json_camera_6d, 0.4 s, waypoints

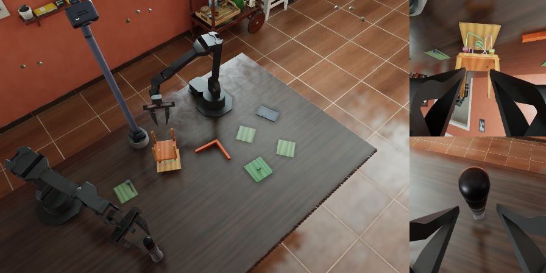R -230 383 1113, 57 69 44, -50 72 -48, 56. L -206 -58 1455, 13 98 12, 99 -14 6, 36. Camera 1317, -3 -57 -82
{"right": {"position": [-0.230, 0.383, 1.113], "rotation": [0.646, -0.055, -0.762, -0.502, 0.720, -0.478], "gripper": 0.056}, "left": {"position": [-0.206, -0.058, 1.455], "rotation": [-0.077, -0.111, 0.991, 0.989, -0.137, 0.061], "gripper": 0.036}}

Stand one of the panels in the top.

{"right": {"position": [-0.232, 0.381, 1.114], "rotation": [0.647, -0.054, -0.761, -0.502, 0.720, -0.478], "gripper": 0.056}, "left": {"position": [-0.207, -0.059, 1.454], "rotation": [-0.078, -0.110, 0.991, 0.989, -0.136, 0.063], "gripper": 0.036}}
